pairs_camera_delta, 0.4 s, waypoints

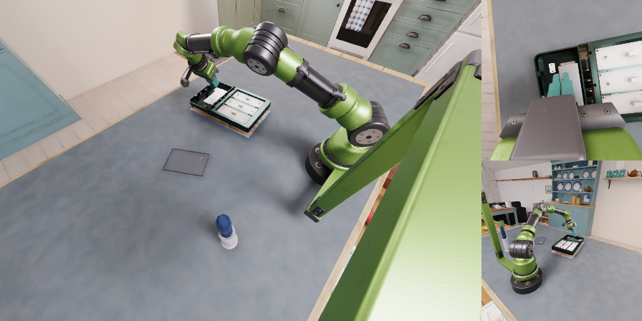R -114 -335 741, 27 12 96, 84 46 -29, 6. Camera 533, 0 -55 -84

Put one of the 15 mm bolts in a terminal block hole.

position x=+7 y=-37 z=+23 rotation rx=-21.8 ry=-13.7 rz=+8.1 grip=-6
